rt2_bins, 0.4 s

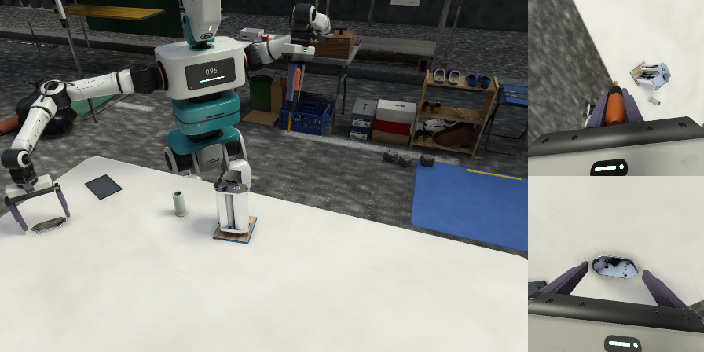R 212 -709 30, 0 1 -100, -2 -100 -1, 128. L 477 159 396, 17 -24 -96, 34 -89 29, 29. Base. Camera 1443 -495 887, -71 39 -58, 50 87 -2

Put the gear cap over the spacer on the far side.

0 128 128 116 128 128 128 1 128 128 128 128 128 128 216 128 128 128
